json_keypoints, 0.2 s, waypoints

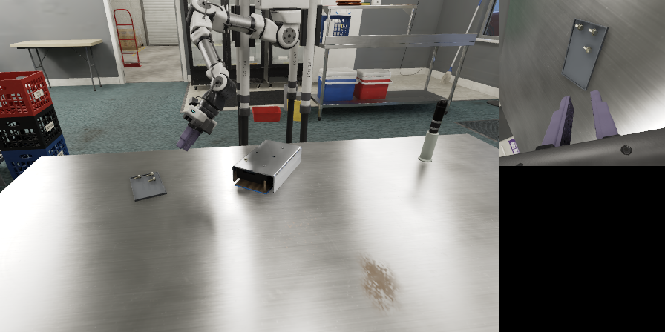R 702 -413 128, 27 -61 -74, -67 43 -61, 24. Base. Camera 1593 -305 520, -88 10 -47, 12 99 -1
{"arm": {"points": [669.4, -339.7, 217.3, 716.9, -422.7, 141.6, 687.8, -403.7, 115.1]}, "base": [0.0, 0.0, 0.000]}

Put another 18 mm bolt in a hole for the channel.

{"arm": {"points": [670.3, -369.7, 199.0, 717.9, -455.7, 126.7, 680.7, -447.3, 105.4]}, "base": [-0.1, 0.3, -0.001]}
